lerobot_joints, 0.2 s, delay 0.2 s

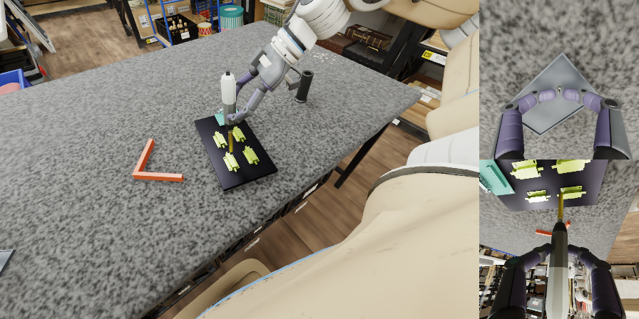R joints 119 72 -94 124 -59 22 -1, 394 -245 180, 29 59 -76, -91 41 -3, 20, tips 0 -18 146, 0 18 145. L joints 111 34 -124 81 -68 17 -118, 470 339 8, 1 0 -100, 28 -96 0, 9, tips 0 13 130, 0 -12 131. Torso joints 361. Base. Head -37 52. Camera 98 -46 462, 49 -37 -79, -60 -80 0
{"right_j1.pos": 119.2, "right_j2.pos": 72.0, "right_j3.pos": -94.2, "right_j4.pos": 123.8, "right_j5.pos": -59.1, "right_j6.pos": 22.0, "right_j7.pos": -1.4, "right_grip.pos": 16, "right_thumb_x.pos": 0.0, "right_thumb_y.pos": -18.3, "right_thumb_z.pos": 145.8, "right_index_x.pos": 0.0, "right_index_y.pos": 18.3, "right_index_z.pos": 145.2, "left_j1.pos": 111.4, "left_j2.pos": 34.1, "left_j3.pos": -123.9, "left_j4.pos": 80.7, "left_j5.pos": -68.0, "left_j6.pos": 17.1, "left_j7.pos": -117.9, "left_grip.pos": 7, "left_thumb_x.pos": 0.0, "left_thumb_y.pos": 13.0, "left_thumb_z.pos": 129.7, "left_index_x.pos": 0.0, "left_index_y.pos": -12.1, "left_index_z.pos": 130.5, "t1.pos": 360.8, "forward.pos": 0.0, "left.pos": 0.0, "turn_left.pos": 0.0, "pan.pos": -37.0, "tilt.pos": 52.0}

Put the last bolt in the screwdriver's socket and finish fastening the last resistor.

{"right_j1.pos": 119.3, "right_j2.pos": 72.0, "right_j3.pos": -94.2, "right_j4.pos": 123.8, "right_j5.pos": -59.2, "right_j6.pos": 22.1, "right_j7.pos": -1.4, "right_grip.pos": 4, "right_thumb_x.pos": 0.0, "right_thumb_y.pos": 15.6, "right_thumb_z.pos": 126.7, "right_index_x.pos": 0.0, "right_index_y.pos": -26.0, "right_index_z.pos": 116.9, "left_j1.pos": 110.8, "left_j2.pos": 34.2, "left_j3.pos": -123.9, "left_j4.pos": 80.7, "left_j5.pos": -67.5, "left_j6.pos": 16.6, "left_j7.pos": -117.8, "left_grip.pos": 7, "left_thumb_x.pos": 0.0, "left_thumb_y.pos": 12.6, "left_thumb_z.pos": 129.6, "left_index_x.pos": 0.0, "left_index_y.pos": -12.0, "left_index_z.pos": 130.2, "t1.pos": 360.9, "forward.pos": 0.0, "left.pos": 0.0, "turn_left.pos": 0.0, "pan.pos": -37.0, "tilt.pos": 52.0}
